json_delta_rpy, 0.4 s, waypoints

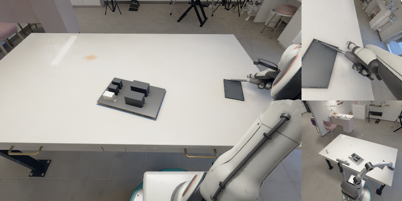R 553 -424 1, -19 7 -98, 80 -56 -20, 0, tips 92 135 113, 31 46 96, 8 45 81, -16 45 71, -41 60 63. Base. Head 0 50. Camera 18 155 592, 64 0 -77, 0 -100 0

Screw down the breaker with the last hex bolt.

{"arm": {"position": {"x": 2.8, "y": 4.2, "z": -6.1}, "rotation": {"roll": 0.0, "pitch": -0.2, "yaw": 0.0}, "thumb": {"thumb_x": -1.2, "thumb_y": 0.2, "thumb_z": 0.7}, "index": {"index_x": 0.5, "index_y": -0.1, "index_z": -4.5}, "middle": {"middle_x": 0.1, "middle_y": 3.3, "middle_z": 0.8}, "ring": {"ring_x": -0.2, "ring_y": 2.3, "ring_z": -1.8}, "little": {"little_x": 0.0, "little_y": -0.1, "little_z": 0.1}}}
